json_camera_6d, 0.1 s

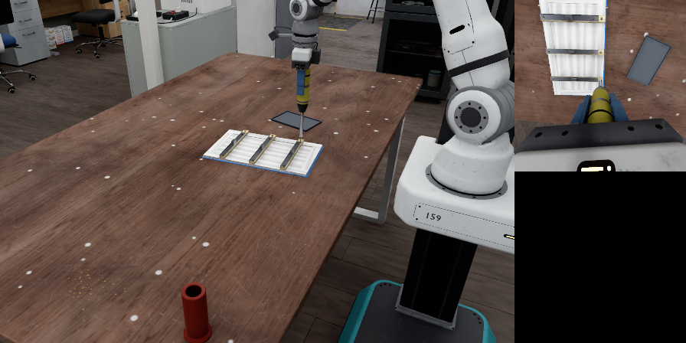R 128 -239 1238, 0 86 51, 25 -49 83, 34. Base. Camera 603, 0 -86 -51
{"arm": {"position": [0.128, -0.239, 1.238], "rotation": [-0.968, -0.131, 0.214, 0.251, -0.493, 0.833], "gripper": 0.034}, "base": [0.000, 0.000, 0.000]}

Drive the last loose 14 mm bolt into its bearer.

{"arm": {"position": [0.128, -0.239, 1.238], "rotation": [-0.968, -0.131, 0.214, 0.250, -0.491, 0.834], "gripper": 0.000}, "base": [0.000, 0.000, 0.000]}
